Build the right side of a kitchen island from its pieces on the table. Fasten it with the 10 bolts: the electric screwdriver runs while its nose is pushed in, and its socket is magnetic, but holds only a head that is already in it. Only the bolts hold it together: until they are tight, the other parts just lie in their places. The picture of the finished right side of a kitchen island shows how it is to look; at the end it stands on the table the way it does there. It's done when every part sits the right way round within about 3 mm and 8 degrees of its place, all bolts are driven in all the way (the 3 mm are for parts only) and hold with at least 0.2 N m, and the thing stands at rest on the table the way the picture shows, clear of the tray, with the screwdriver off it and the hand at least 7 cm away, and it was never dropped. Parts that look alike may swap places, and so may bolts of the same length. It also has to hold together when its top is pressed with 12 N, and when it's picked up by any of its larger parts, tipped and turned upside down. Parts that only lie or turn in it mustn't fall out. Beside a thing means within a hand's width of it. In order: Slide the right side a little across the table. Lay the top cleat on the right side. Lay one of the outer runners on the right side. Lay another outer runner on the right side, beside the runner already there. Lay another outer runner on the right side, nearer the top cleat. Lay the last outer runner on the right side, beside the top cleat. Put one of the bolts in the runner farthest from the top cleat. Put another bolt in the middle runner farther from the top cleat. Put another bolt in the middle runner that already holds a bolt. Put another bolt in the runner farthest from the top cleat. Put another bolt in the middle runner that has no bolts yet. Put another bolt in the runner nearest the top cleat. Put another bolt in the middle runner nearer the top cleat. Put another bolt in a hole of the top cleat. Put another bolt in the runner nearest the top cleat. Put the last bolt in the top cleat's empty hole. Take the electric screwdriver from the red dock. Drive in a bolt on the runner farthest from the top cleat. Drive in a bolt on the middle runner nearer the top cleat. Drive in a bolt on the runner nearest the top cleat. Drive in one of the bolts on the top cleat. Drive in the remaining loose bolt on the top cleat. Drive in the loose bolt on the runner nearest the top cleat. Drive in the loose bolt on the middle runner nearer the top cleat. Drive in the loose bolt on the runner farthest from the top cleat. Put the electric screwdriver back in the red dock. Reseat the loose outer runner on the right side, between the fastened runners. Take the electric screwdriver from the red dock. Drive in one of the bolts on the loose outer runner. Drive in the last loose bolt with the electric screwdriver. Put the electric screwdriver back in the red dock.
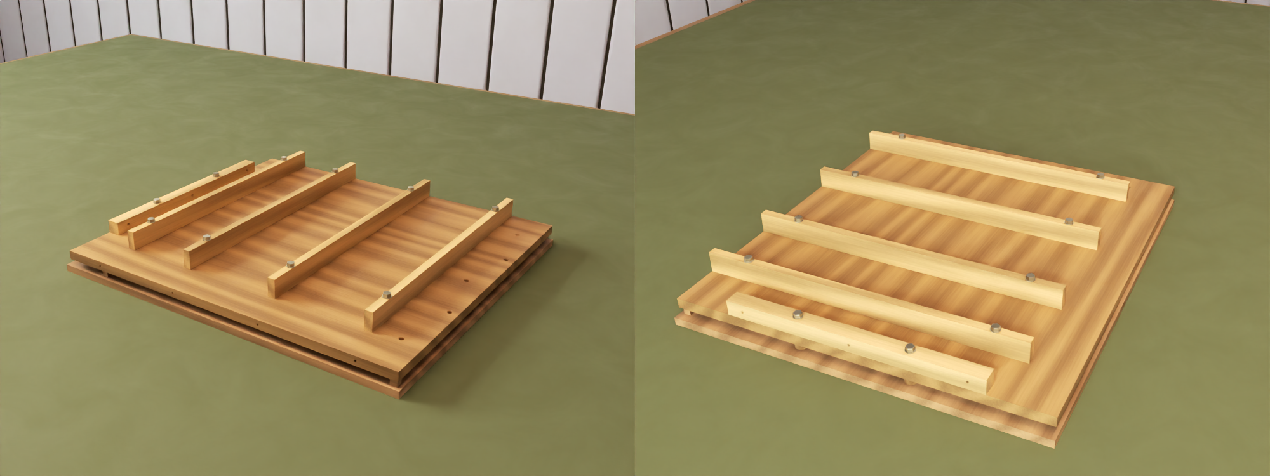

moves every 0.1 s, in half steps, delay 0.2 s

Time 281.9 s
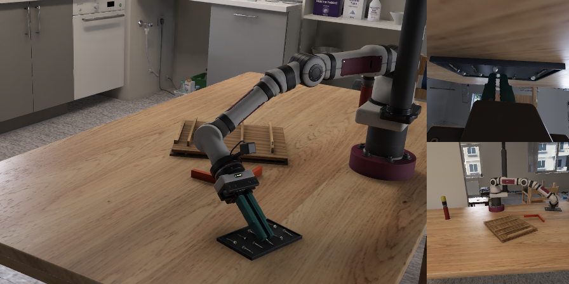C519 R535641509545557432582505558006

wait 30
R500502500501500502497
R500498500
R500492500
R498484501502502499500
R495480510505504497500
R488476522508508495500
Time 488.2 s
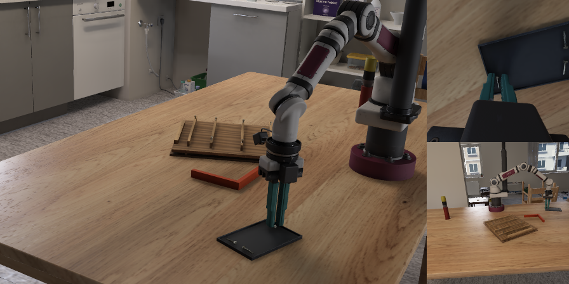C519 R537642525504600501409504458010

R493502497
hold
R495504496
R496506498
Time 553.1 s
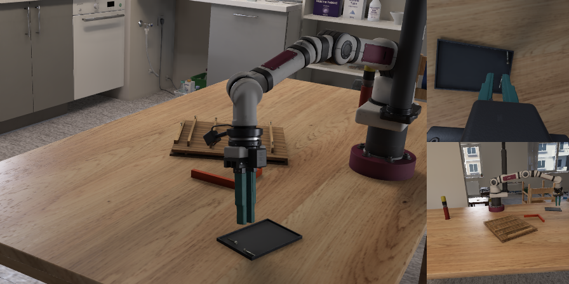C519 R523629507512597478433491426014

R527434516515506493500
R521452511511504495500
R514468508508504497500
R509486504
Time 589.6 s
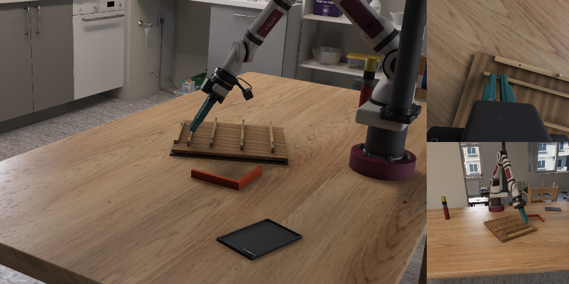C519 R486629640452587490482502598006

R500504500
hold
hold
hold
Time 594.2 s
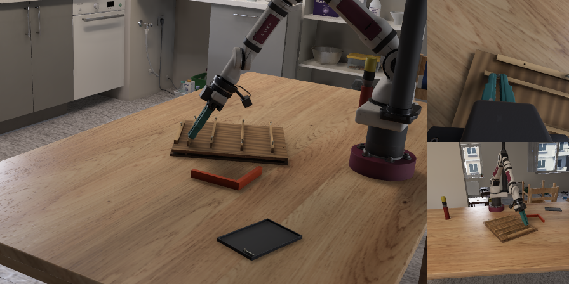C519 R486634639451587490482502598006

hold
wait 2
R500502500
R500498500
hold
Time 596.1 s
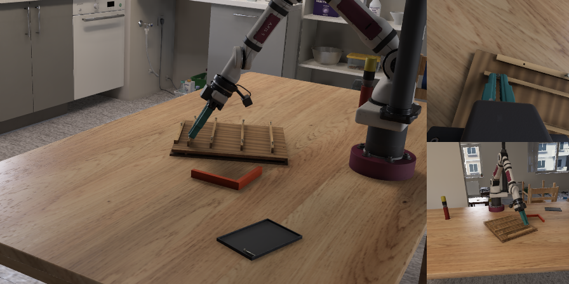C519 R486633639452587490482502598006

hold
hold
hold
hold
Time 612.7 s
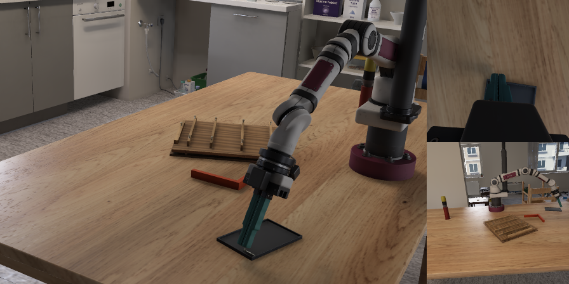C519 R517638494473590465424503565000

R500512500
R500510500
R500506500
R501504502
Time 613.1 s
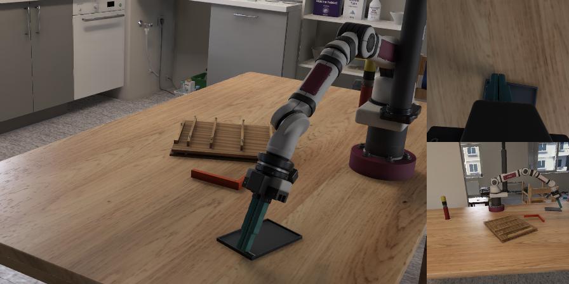C519 R517640494473590464424503564000

hold
R503500501
R504502502
R503502505
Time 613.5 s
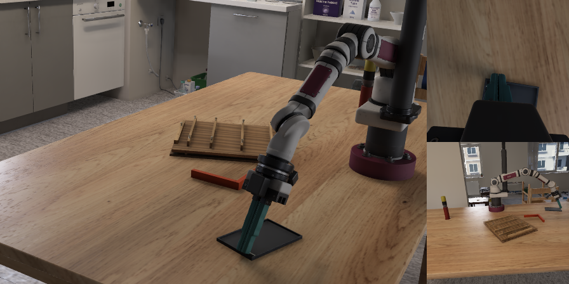C519 R517641495473590464424503565000

R503502505
R504502507
R505504508502500499500
R505502511503500498500
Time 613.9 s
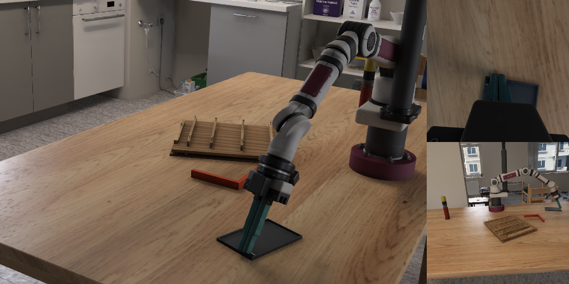C519 R518641496473590464424503565000

R507502515505502497500
R508502516506502494500
R512500519507502493500
R511500521507504493500
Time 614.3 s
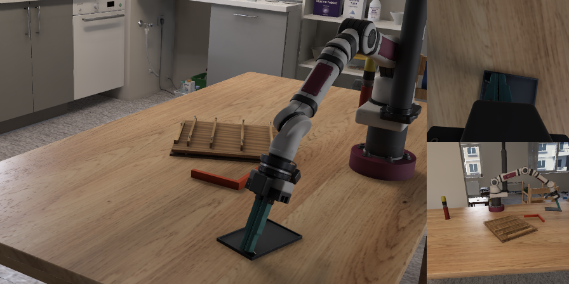C519 R519642499475591467424503565000

R513502525506504494500
R512502528506504494500
R514500527506504494500
R513500525507504493500
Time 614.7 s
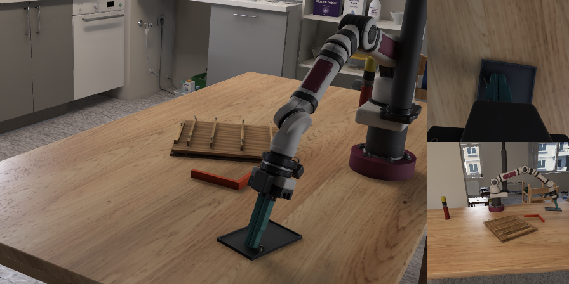C519 R522642504478593472426503567000

R511500526507504493500
R510500524506504494500
R512502523504502495500
R512500519
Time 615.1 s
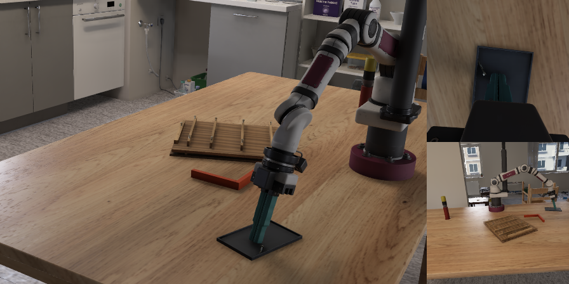C519 R524642509482595476428503569000

R508500514503502498500
R506500510503502498500
R504502507
R501500506
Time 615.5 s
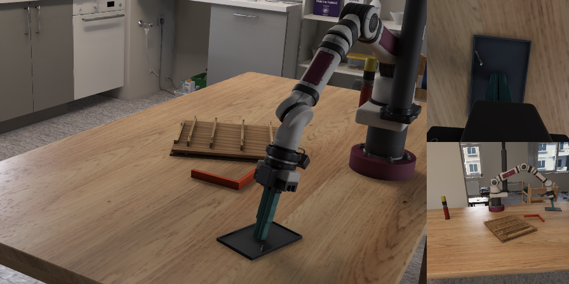C519 R526642512483596478429503570000

hold
R500500500
hold
hold
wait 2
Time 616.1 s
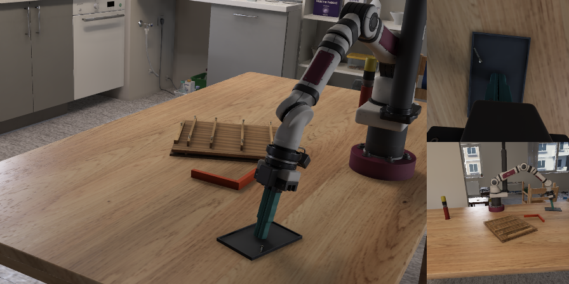C519 R526642513483596478429503570000

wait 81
R500498500
R499496498
R498492497
R495488496
R495482496499502498500
R497480495500504496500
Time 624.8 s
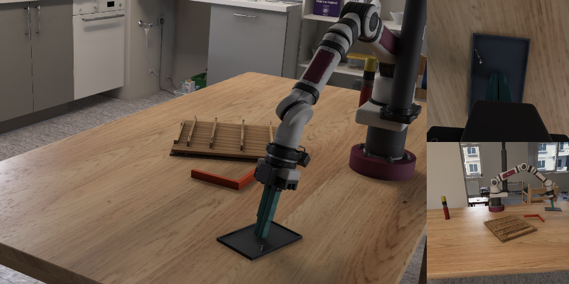C519 R526641513483596478429503570000

R499482494497510492500
R499484494494520487500
R500488496491528482500
R501490494487536475500
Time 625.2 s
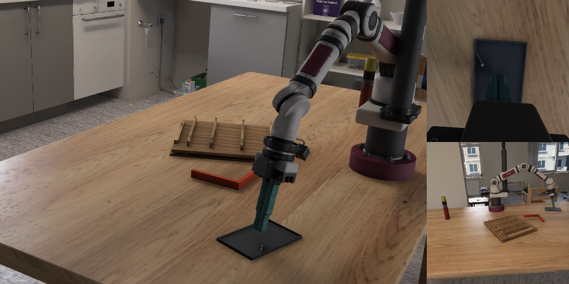C519 R526637511487597478435509575000

R505492492485542472500
R507492493484548467500
R505492492483550466500
R505494492482550464500
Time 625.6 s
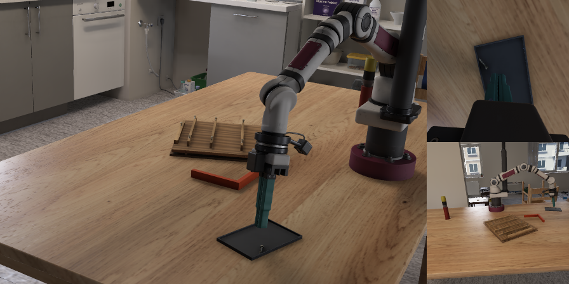C519 R527636510498596471463527589000

R504496491483550466500
R505496490483550466500
R505496490483548466500
R503498489483548466500
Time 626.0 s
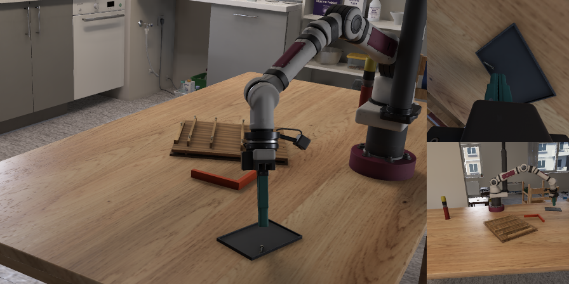C519 R529635508509591458505541591000

R501500490483550466509
R501500490482550464500
R501500490481550465513
R500502488483550466500
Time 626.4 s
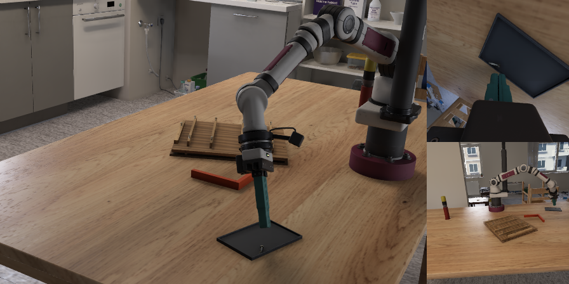C519 R530634506513582444547545576008

R498502489483550466500
R498504489483550466500
R498506489483550466500
R496508490483550466500
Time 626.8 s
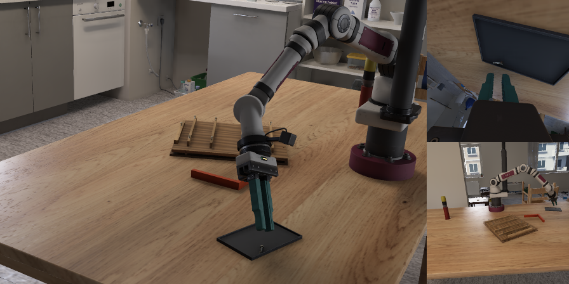C519 R531634502509571431580536548013

R496510493484548467500
R494510494485546469500
R494510494488540472500
R495512496489534479500
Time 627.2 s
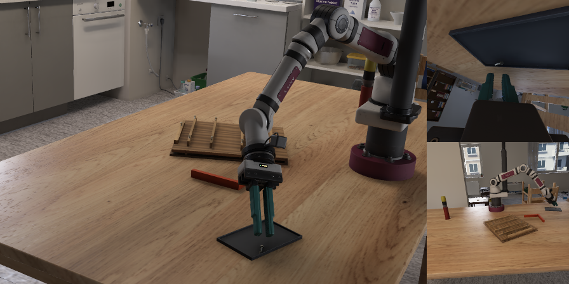C519 R530636500500562422597518514013

R496510498493524485500
R497506499495516492500
R498502501497508495500
hold
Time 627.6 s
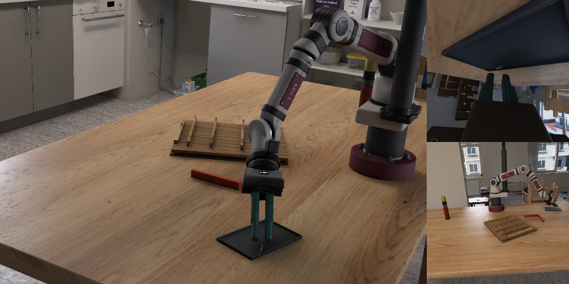C519 R529638499492558419600506494013

R500500500
hold
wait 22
R500504500500502500500
R503510501500506500500
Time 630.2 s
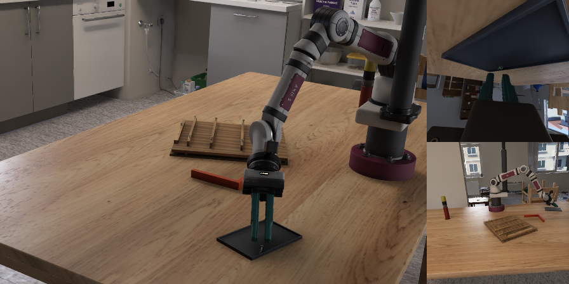C519 R529638499492558419600505493013

R504512502500506500500
R502512503
hold
R498504501
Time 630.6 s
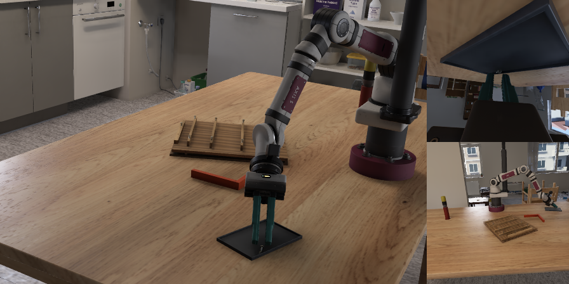C519 R530640500489558419599505490013

hold
R497502499
R497504499
R500506500
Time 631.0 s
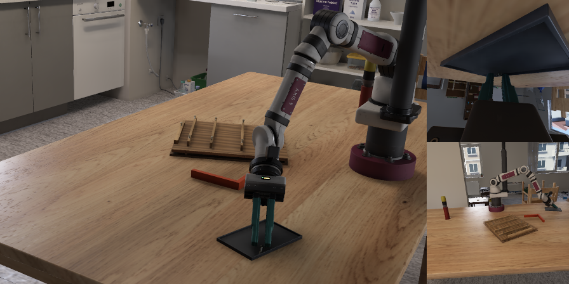C519 R529640500489558419599505490013

hold
R500502500
R500502500
hold
hold
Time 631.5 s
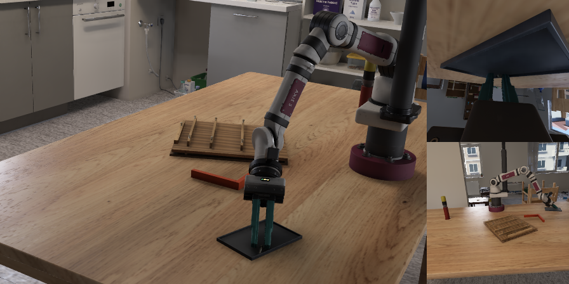C519 R529641500489558419599505490013

hold
hold
hold
R500504500
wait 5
R500504500502500499496
hold
hold
R502504499500500500497
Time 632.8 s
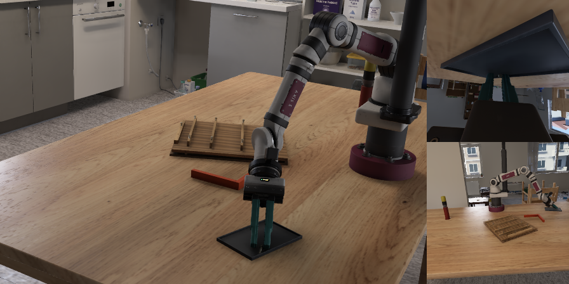C519 R529641499489558419599505490013

hold
hold
hold
hold
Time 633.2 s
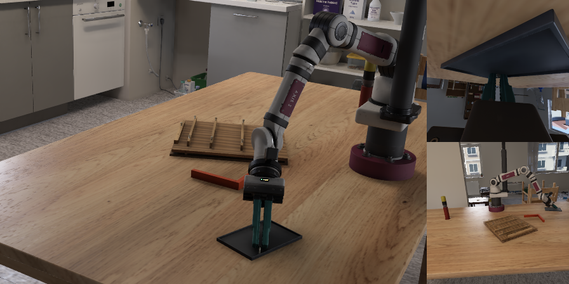C519 R529641499489557419599505490006

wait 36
R501504502500500500497
R501500502
R499494503
R497488502503500501500
R491482508502498503500
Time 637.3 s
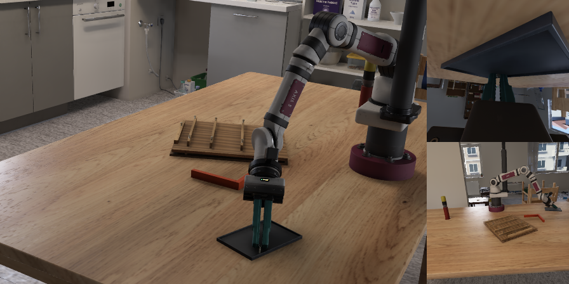C519 R529641500489557419599505490006

R482480521505496508500
R471482537508492514500
R459486556513488520500
R448492572515486528500
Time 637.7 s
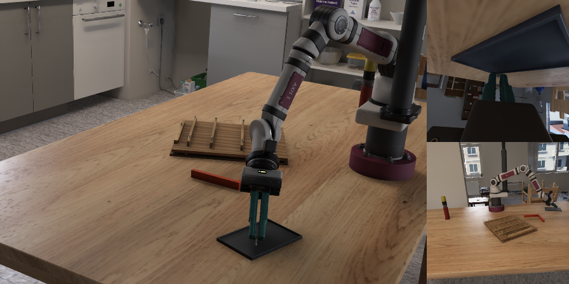C519 R525637504488560421599511493006

R441494584519484531500
R440496589520482532500
R439494595523480533500
R441496598526480534500
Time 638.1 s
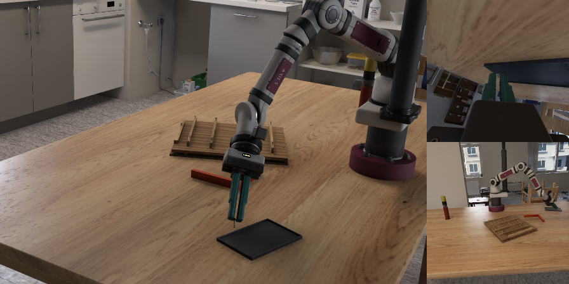C519 R513636521484566426595531507006

R445494600526480534500
R448496603526480531500
R449496604526480531500
R450496606528480530500
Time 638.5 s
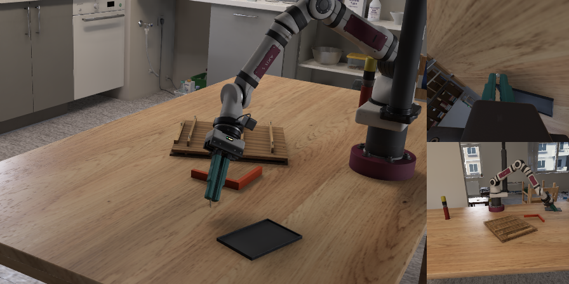C519 R501635542478573435583550527006

R456494607530478529500
R459494608531478528500
R461494609530478526500
R464494609530478526500
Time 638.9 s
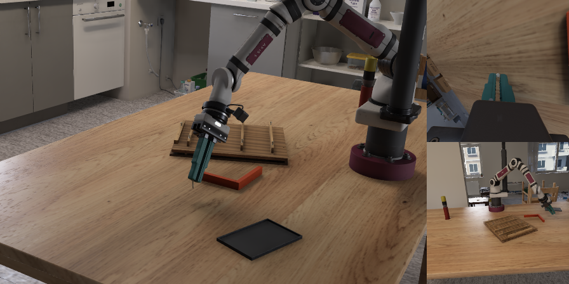C519 R491634565471579446565558549006

R468494612532478525500
R472494614534478524500
R477494615534478521500
R480494616536478520500
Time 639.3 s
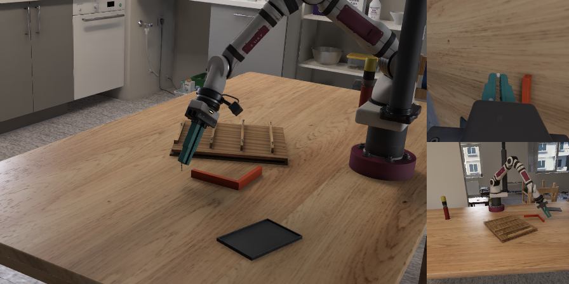C519 R483632588464583458545555570006

R482494615536476520500
R486494614537476517500
R491494614537476515500
R493492615537478515500
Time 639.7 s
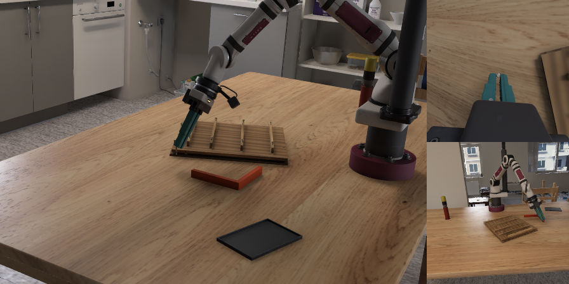C519 R479630613458586471524541588006

R496490615539476513500
R499492612538476512500
R501496600536480508500
R505500584530484507500
